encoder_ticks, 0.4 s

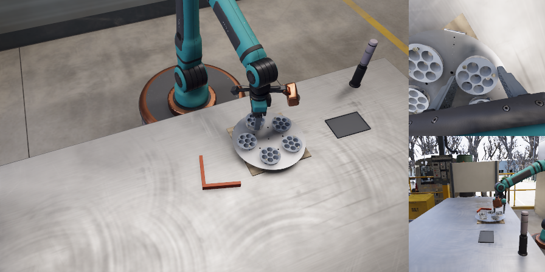R joints -31 -5 120 0 64 -62, 503 266 57, 1 2 -100, -100 -5 -1, 74. Base. Camera 1384 87 1046, -63 -1 -78, -2 100 0
1698,1994,3415,2053,2774,1340,74,0,0,2048

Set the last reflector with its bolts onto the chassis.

1694,1995,3418,2044,2768,1347,69,0,0,2048
